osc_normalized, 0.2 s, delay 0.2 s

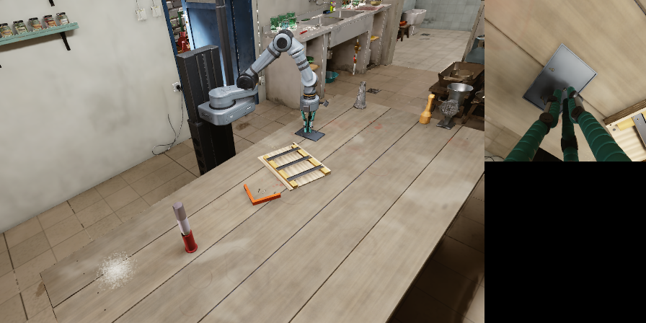R 428 307 801, 0 1 -100, 99 -12 0, 14. Base. Camera 1296 -894 1657, -64 51 -58, 67 73 -10

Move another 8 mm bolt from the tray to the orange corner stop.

[0.000, 0.003, -0.056, 0.000, 0.000, 0.000, 0.78, 0.000, 0.000, 0.000]
